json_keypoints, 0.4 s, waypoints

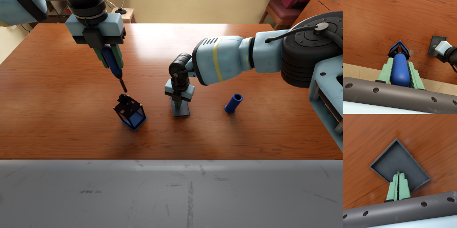R 526 -30 776, -7 3 -100, -37 -93 0, 2. L 510 172 1025, 0 0 -100, 0 -100 0, 31. Base. Head 0 60. Camera 179 0 1298, 50 0 -87, 0 -100 0
{"right": {"points": [534.5, -33.1, 895.4, 530.5, -19.9, 775.7, 522.5, -39.9, 775.7]}, "left": {"points": [510.5, 171.1, 1145.3, 510.0, 145.9, 1025.2, 510.0, 197.2, 1025.4]}, "base": [0.0, 0.0, 0.000], "head": [0.000, 1.048]}

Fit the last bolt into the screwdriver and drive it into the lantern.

{"right": {"points": [525.5, -43.3, 920.9, 520.6, -20.5, 802.8, 517.0, -40.0, 800.8]}, "left": {"points": [510.6, 171.6, 1145.9, 509.9, 161.1, 1026.0, 509.7, 181.1, 1025.9]}, "base": [0.0, -0.3, 0.000], "head": [-0.003, 1.045]}
